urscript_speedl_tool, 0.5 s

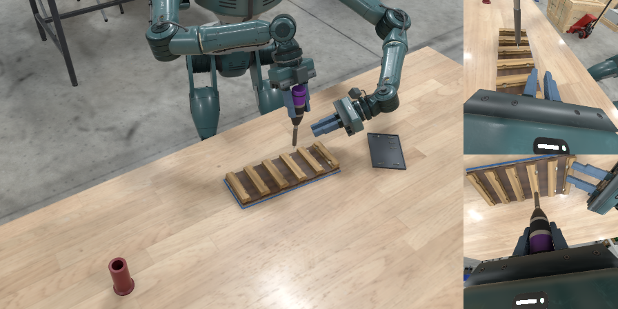R 176 729 914, 24 89 -38, 85 0 53, 36. L 247 858 984, -89 44 -13, -12 5 99, 14. Base. Camera 949, 0 70 72, 100 -1 0

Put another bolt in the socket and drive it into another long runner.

speedl(in_tool([-0.022, 0.006, 0.099, -0.03, -0.06, -0.06]), a=5) # right
rq_move(255) # right
speedl(in_tool([-0.133, -0.013, -0.197, -0.09, -1.07, 0.12]), a=5) # left
rq_move(221) # left
set_base([0.000, 0.000, 0.000])
